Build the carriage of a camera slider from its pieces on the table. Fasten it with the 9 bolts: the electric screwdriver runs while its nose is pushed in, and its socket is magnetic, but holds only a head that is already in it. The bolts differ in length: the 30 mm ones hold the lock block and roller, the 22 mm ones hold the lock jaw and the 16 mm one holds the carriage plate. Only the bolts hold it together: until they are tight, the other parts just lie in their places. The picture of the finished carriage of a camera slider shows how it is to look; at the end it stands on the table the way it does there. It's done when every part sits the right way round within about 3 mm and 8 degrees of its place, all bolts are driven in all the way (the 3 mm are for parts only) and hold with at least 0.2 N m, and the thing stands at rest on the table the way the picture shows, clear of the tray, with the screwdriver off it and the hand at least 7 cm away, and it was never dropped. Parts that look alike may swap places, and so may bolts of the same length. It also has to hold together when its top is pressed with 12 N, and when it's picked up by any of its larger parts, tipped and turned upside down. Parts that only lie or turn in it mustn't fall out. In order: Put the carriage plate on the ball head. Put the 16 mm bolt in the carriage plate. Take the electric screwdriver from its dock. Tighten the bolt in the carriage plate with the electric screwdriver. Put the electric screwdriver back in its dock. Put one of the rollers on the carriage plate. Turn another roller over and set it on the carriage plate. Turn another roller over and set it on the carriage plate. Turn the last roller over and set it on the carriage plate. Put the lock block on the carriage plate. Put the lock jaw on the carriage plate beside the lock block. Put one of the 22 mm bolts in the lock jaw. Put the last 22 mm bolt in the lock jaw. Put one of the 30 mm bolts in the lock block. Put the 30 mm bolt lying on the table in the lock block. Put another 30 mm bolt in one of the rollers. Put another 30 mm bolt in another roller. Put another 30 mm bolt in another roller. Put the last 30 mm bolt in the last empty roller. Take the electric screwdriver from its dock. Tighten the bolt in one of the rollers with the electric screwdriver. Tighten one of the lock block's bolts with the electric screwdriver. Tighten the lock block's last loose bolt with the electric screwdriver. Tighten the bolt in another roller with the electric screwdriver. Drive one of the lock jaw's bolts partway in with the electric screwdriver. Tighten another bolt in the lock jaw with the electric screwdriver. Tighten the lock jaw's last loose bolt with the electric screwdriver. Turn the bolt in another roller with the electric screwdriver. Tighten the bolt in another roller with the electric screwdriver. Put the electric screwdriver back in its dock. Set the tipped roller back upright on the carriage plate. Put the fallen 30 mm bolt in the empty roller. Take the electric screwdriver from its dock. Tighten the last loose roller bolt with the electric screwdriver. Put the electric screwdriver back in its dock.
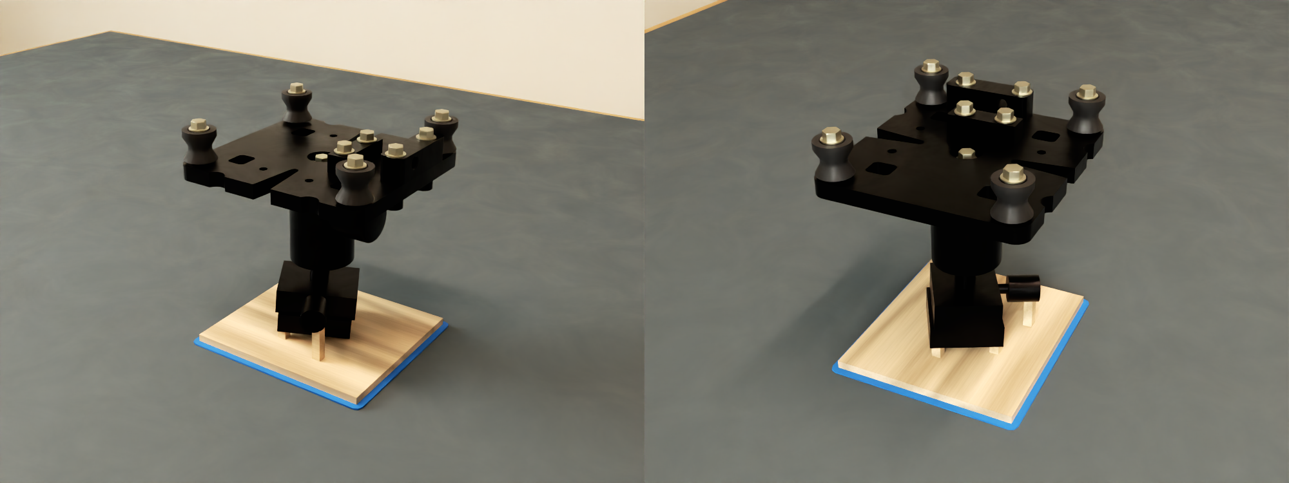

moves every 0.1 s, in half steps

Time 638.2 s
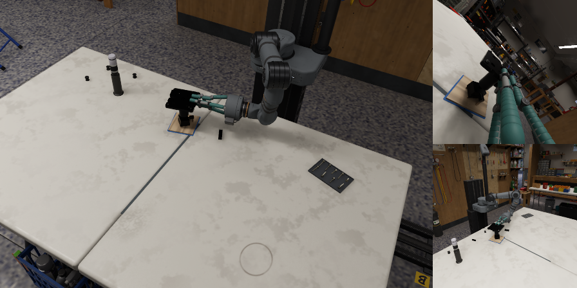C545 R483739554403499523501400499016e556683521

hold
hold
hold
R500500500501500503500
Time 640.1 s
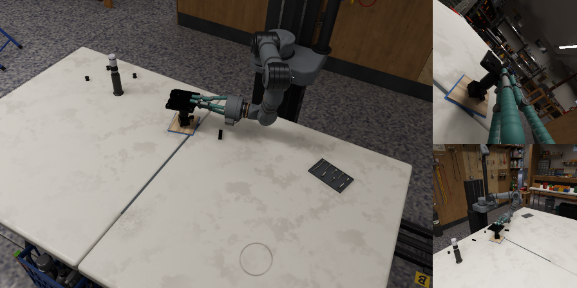C545 R483739554403499523501400499016e556683521

R503500499497500501500
R503504499
R500508500
R500508500
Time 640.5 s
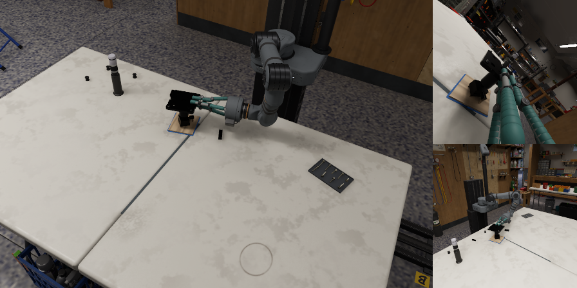C545 R483740554403499522501400500016e556684520

R500506500
R500504500
hold
R500500500
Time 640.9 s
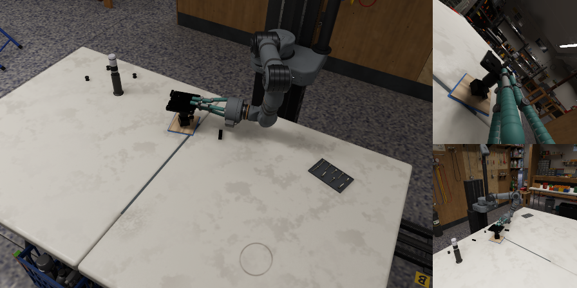C545 R483741554403499523501400500016e556685520

R500502500
hold
hold
R500500500
hold
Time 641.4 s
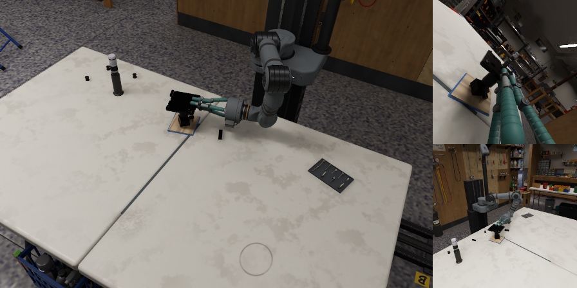C545 R483742554403499523501400500016e556686520

hold
R500502500
hold
hold
R500500500
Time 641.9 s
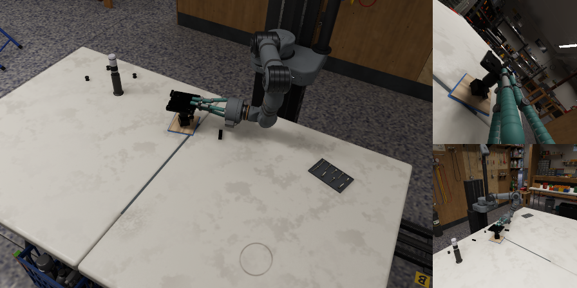C545 R483742554403499522501400500016e556686520

hold
hold
hold
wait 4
Re505494522
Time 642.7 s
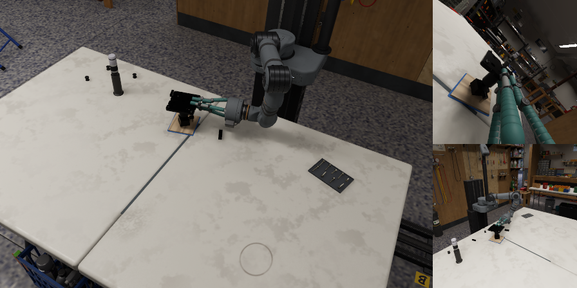C545 R483742554403499523501400500016e556686520

hold
hold
hold
hold
hold
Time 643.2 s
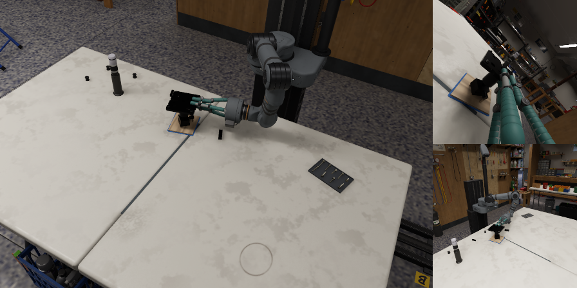C545 R483742554403499522501400500016e557685523

hold
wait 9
R500500500500500500519
R500498500
R500496500
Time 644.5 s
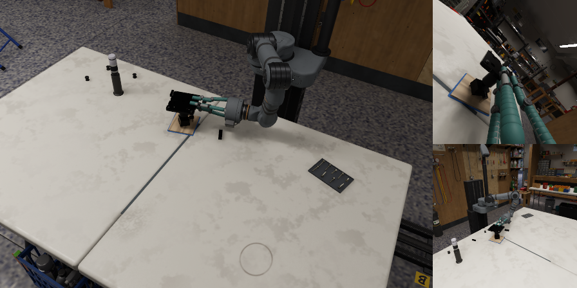C545 R483741554403499523501400500030e557685523

hold
hold
hold
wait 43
R504500498
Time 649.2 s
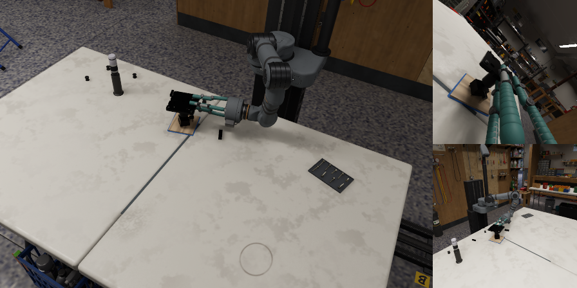C545 R483741554403499523501400500036e557684523

R519500496
R533500492
R539498491
R540494490
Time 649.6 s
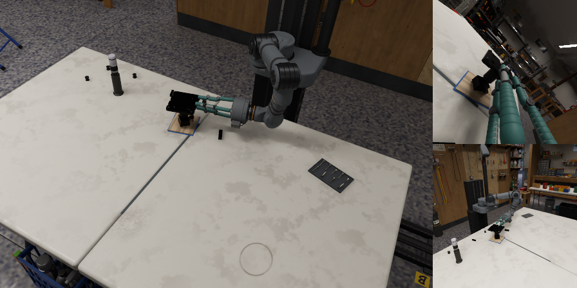C545 R490741552402499522501400500036e563684522

R541482488500500496500
R551474480499500490503
R567484469497500482500
R582500460495500473496
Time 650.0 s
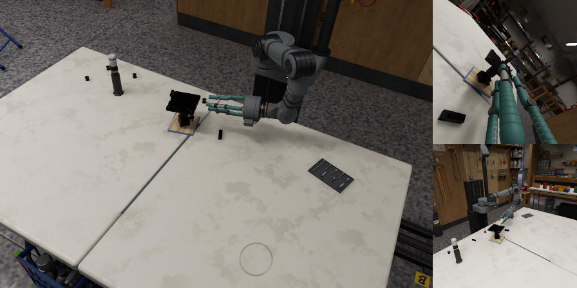C545 R503737547403509521491400501038e575674525

R590506455495500471500
R589506452496500469492
R587508451496500469500
R586508450496500469500
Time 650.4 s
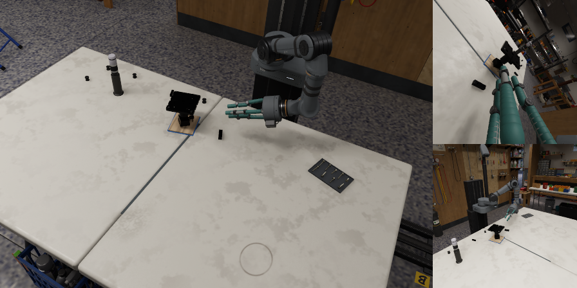C545 R522739536407532520468405504031e585659532

R586506450496500472500
R586506450496500472497
R587506451496500469500
R586508453496500469500
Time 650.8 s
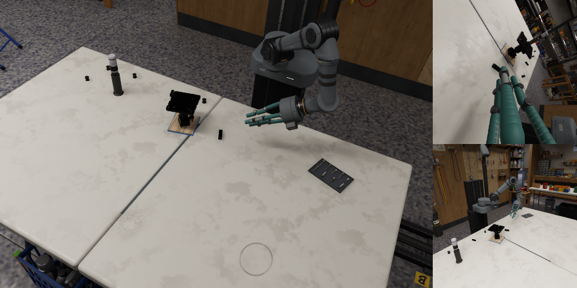C545 R541740526417552519448415506028e590650537

R587508451495500471500
R589510449495500471500
R590512450495498471500
R590514450495498471497
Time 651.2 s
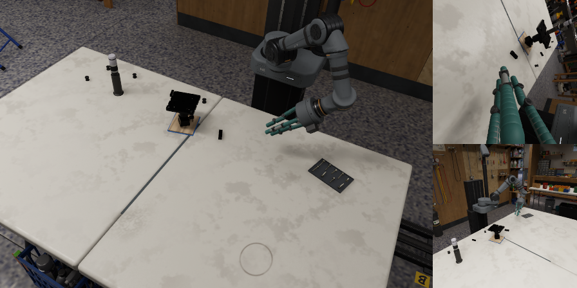C545 R561742515430569516431428509028e593648540

R590516448494498468500
R591518446494498468496
R590518448495498471500
R591518449495498471500
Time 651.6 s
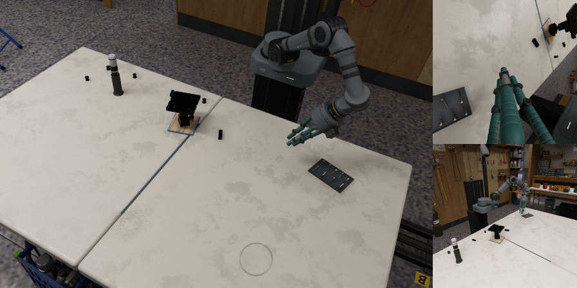C545 R581745504446584512417445510023e597649538

R592518451493498470500
R589518452493498470500
R589518452493498470500
R589520452494498468500
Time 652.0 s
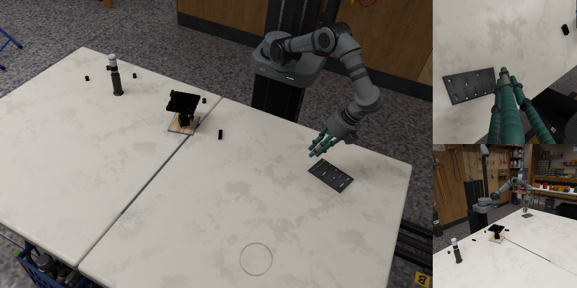C545 R601749494466594508407465510023e601653536

R587520451494498468500
R586520450493500470503
R586522450493500470500
R585522452493498470500
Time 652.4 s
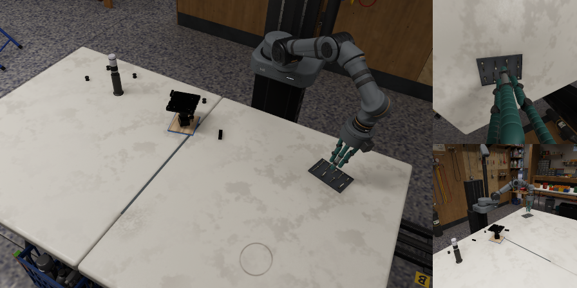C545 R620753484487599504401486510027e604659531

R577520456494498472496
R562522466495498478500
R533526478497500486500
R509526489
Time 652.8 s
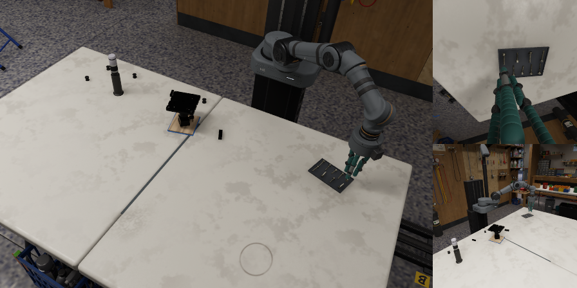C545 R631758478499600502400499509023e606666528

R499516494
R498506499498500499500
hold
hold
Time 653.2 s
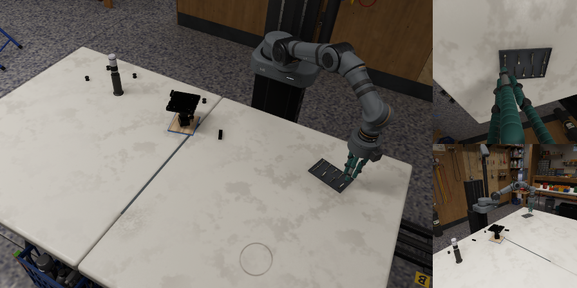C545 R631759478500600501400500509023e606666527

hold
hold
R500500500
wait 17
R493500493500506500500
R482498484500512500500
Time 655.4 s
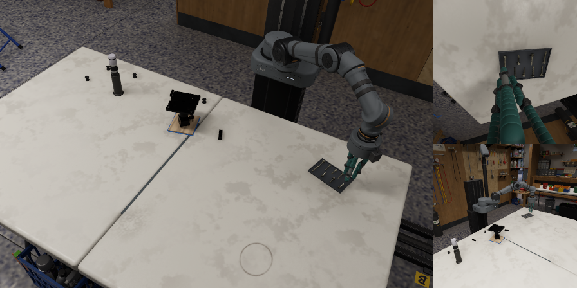C545 R629759477500600501401500512023e605667527

R471498475500518500500
R464500470500522500500
R464504470498522499500
R471510475498518499500
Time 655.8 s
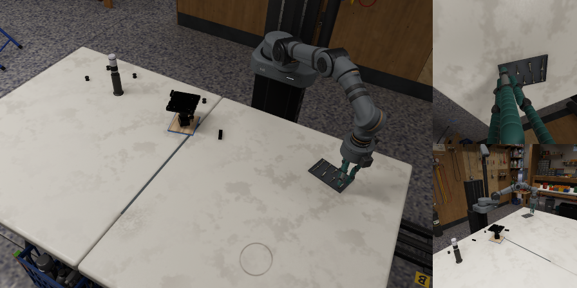C545 R622759471500600500404500527023e601670524

R482518484500510500500
R493524493
R501518498
hold
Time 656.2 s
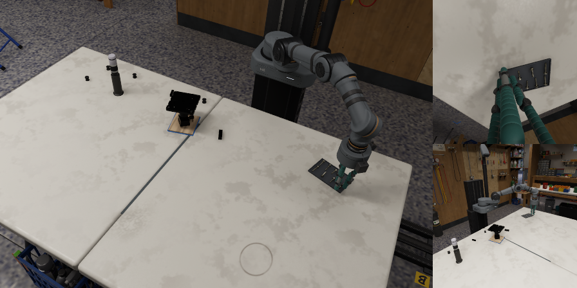C545 R621763469500600501404500530023e600673522

hold
hold
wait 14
R500504500
R500508500
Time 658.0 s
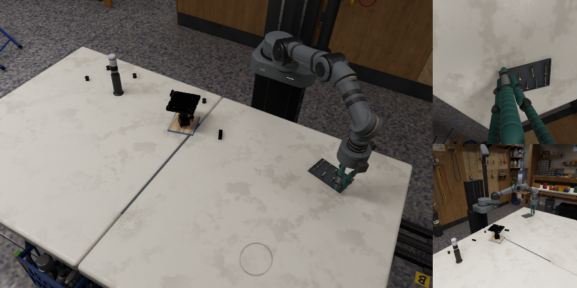C545 R621763469500600500404500530023e601673522

R499512502
R499512502
R500510500
R501508498
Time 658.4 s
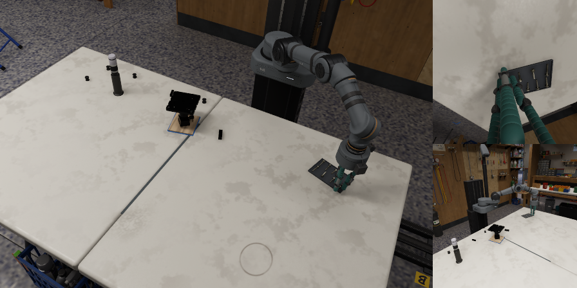C545 R621766470500600501404500530023e601674522

R501508498
R500510500
R500510500
R500508500
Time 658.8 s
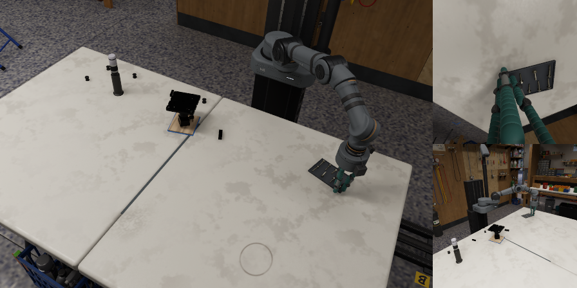C545 R621767469500600500404500530022e601675522

R500500500
hold
hold
hold
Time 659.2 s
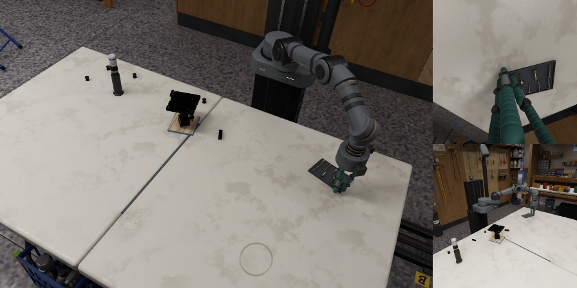C545 R621767469500600501404500530023e601675522

hold
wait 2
R500500500500500500478
R498502499
hold
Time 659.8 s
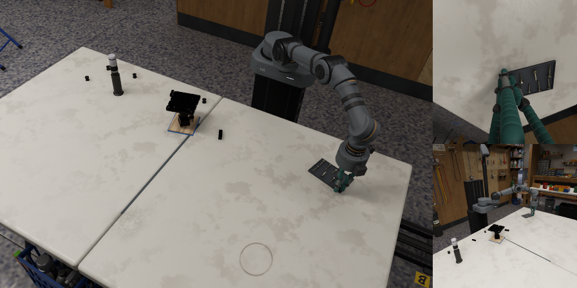C545 R621767469500600500404500530016e601675522

hold
hold
hold
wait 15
R502496501
